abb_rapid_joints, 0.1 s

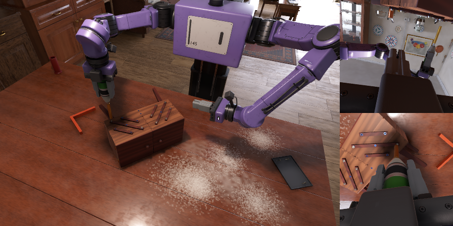R joints 89 40 108 76 -44 -135 72, 590 -245 306, 0 0 -100, 26 -97 1, 37. L joints 118 41 27 109 59 -64 53, 429 55 230, -11 -98 -14, 99 -11 0, 2. Torso joints 761. Base. Camera 1066 182 785, -68 -25 -69, -38 93 3
T_ROB_R: MoveAbsJ [89.2,39.6,107.8,76.5,-44.4,-135.4,71.6], vmax, fine, tool0;
T_ROB_R: g_MoveTo 36.7;
T_ROB_L: MoveAbsJ [118.1,40.6,26.7,109.2,59.2,-63.5,53.2], vmax, fine, tool0;
T_ROB_L: g_MoveTo 1.9;
Set_torso [761.3];
Set_base [0.0,0.0,0.0];

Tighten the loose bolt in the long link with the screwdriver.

T_ROB_R: MoveAbsJ [93.1,34.4,105.5,76.0,-40.4,-136.7,78.1], vmax, fine, tool0;
T_ROB_R: g_MoveTo 27.0;
T_ROB_L: MoveAbsJ [118.6,40.3,26.2,109.2,59.8,-63.8,53.3], vmax, fine, tool0;
T_ROB_L: g_MoveTo 0.0;
Set_torso [759.6];
Set_base [-0.1,0.0,0.0];
